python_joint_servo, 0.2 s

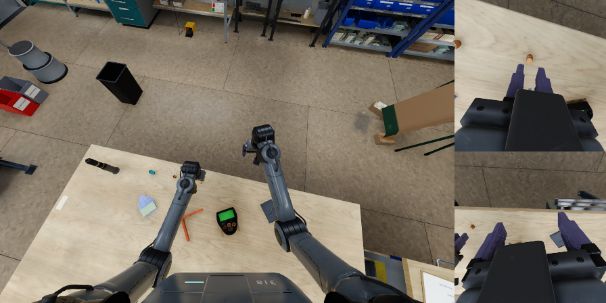R joints 12 -3 -13 93 -1 -106 15, 489 -137 241, 0 0 -100, 0 -100 0, 94. L joints -4 1 -14 89 7 -85 -2, 391 164 92, 0 0 -100, -16 -99 0, 24. Torso joints 623. Base. Head 0 69. Camera 216 0 970, 36 0 -93, 0 -100 0
right.servo_j([0.217, -0.057, -0.224, 1.620, -0.023, -1.843, 0.253])
right.gripper.move(0.094)
left.servo_j([-0.078, 0.011, -0.250, 1.557, 0.130, -1.480, -0.040])
left.gripper.move(0.024)
torso.move(0.623)
base.move(0.000, 0.000, 0.000)
head.move(0.001, 1.200)

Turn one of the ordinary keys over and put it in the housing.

left.servo_j([-0.093, 0.017, -0.257, 1.567, 0.133, -1.449, -0.036])
